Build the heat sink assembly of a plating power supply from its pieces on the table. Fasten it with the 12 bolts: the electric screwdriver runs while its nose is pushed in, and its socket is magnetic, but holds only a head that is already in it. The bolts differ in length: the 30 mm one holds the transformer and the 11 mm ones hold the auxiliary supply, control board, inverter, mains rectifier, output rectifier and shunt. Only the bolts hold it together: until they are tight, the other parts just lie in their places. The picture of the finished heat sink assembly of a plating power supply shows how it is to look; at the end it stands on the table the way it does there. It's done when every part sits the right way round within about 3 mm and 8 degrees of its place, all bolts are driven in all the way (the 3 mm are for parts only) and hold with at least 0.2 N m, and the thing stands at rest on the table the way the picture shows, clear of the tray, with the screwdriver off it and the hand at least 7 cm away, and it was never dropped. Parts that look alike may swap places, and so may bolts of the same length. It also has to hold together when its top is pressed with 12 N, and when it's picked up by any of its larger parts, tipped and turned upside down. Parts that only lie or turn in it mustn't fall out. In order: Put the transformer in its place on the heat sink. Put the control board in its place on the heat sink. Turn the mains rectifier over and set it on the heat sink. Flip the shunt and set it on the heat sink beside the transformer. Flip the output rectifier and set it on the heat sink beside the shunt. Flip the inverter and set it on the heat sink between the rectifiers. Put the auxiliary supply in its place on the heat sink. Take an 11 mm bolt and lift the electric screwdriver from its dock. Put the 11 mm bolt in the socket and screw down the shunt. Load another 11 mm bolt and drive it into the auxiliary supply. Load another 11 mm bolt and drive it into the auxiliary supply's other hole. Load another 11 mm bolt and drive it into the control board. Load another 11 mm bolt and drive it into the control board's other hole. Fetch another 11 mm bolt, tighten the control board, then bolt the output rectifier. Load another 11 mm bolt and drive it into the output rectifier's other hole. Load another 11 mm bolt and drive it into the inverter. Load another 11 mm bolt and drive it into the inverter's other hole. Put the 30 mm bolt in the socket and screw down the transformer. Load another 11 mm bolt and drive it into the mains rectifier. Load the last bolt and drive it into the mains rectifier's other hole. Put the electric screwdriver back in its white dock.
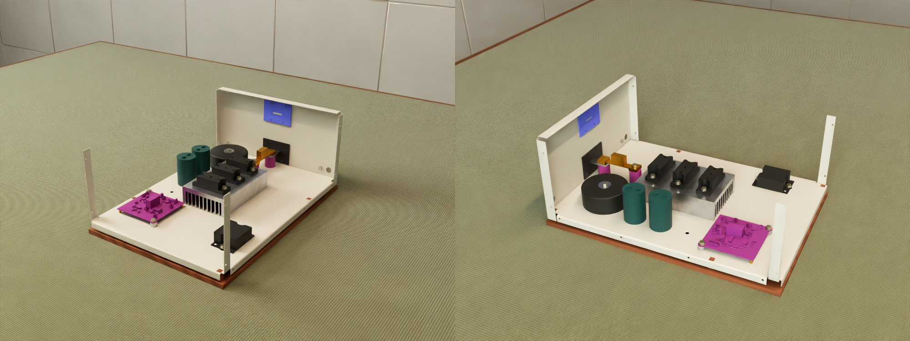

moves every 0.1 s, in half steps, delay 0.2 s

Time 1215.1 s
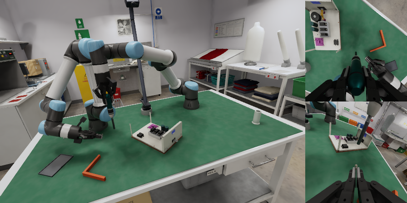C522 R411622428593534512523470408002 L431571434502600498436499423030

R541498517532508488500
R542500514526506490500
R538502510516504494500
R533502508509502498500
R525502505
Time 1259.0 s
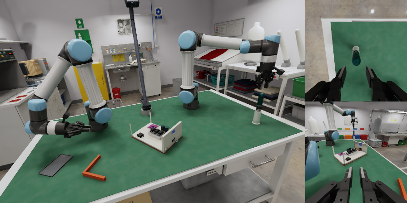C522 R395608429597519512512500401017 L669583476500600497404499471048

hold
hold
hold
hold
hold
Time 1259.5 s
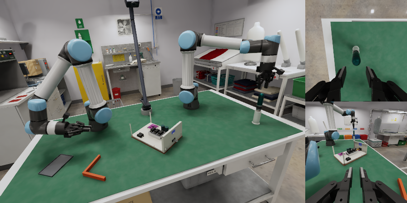C522 R395608429597519512512500401017 L669583476500600497404499471048

done
